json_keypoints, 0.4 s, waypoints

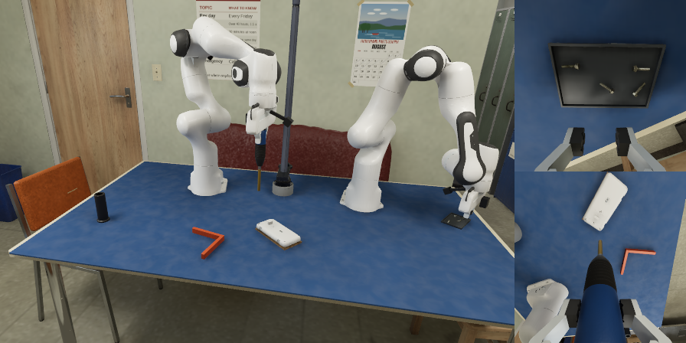R 369 -53 365, 0 -1 -100, 99 -17 0, 37. L 154 758 56, 0 0 -100, -81 59 0, 30. Camera 1489 128 681, -92 -16 -36, -18 98 2
{"right": {"points": [369.3, -51.9, 485.4, 341.2, -48.1, 365.3, 397.2, -57.9, 365.4]}, "left": {"points": [153.3, 757.8, 176.2, 133.4, 772.5, 56.2, 173.7, 743.2, 56.3]}}

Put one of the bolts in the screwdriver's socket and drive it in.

{"right": {"points": [369.4, -51.9, 486.6, 346.2, -49.0, 366.6, 392.4, -57.1, 366.6]}, "left": {"points": [150.7, 760.3, 171.5, 130.3, 775.3, 51.5, 171.0, 746.4, 51.4]}}
